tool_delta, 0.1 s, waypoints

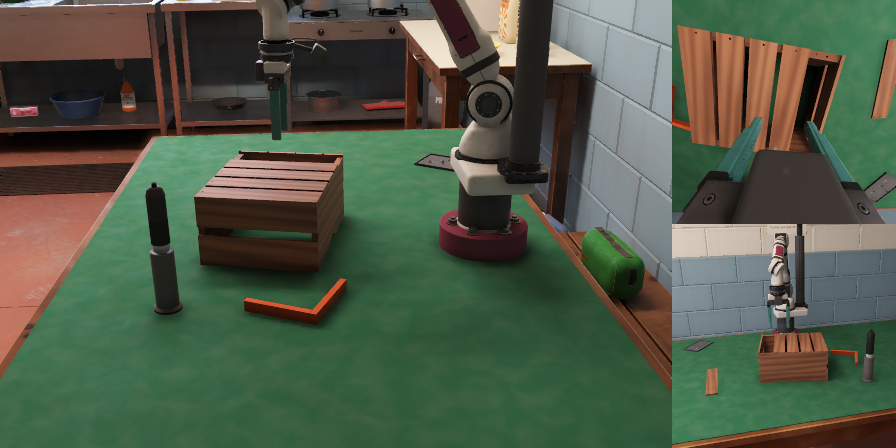R -119 402 1458, -1 100 -1, 11 1 99, 64. Camera 1376, -1 39 92, 100 2 0

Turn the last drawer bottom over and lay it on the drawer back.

R490550501498499498500
